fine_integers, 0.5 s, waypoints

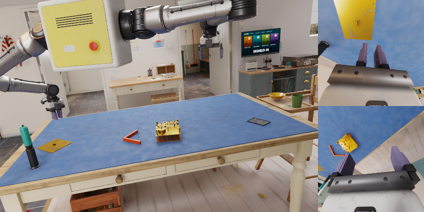R 331 -498 453, 17 -3 -98, -17 -99 0, 94. L 219 437 171, 0 0 -100, 91 -41 1, 20. Base. Camera -889 -501 570, 93 24 -29, 22 -97 -10
33073,-49817,45302,31016,-2685,2704,9400,21913,43702,17077,26349,17028,44,2017,0,0,0

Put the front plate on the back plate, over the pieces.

32997,-49880,45311,31005,-2689,2723,9400,21812,43623,17015,26364,17038,18,2017,151,-317,1225
